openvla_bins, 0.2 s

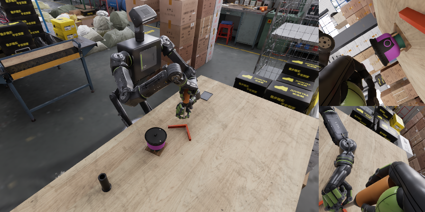R 150 -50 972, 1 76 65, 84 -36 40, 28, tips 15 24 124, 24 67 125, 6 67 125, -10 43 56, -21 41 51. L 149 78 1067, 4 74 -67, 100 -1 5, 0, tips 18 -39 106, 20 -52 108, 6 -45 64, -10 -42 58, -22 -42 52. Base. Camera 884, -1 -77 -64

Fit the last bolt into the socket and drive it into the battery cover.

127 129 126 128 120 121 35 128 128 128 128 128 128 128 128 128 128 128 128 128 128 128 128 128 128 128 128 128 0 128 128 128 128 128 128 128 128 128 128 128 128 128 128 128 128 128 128
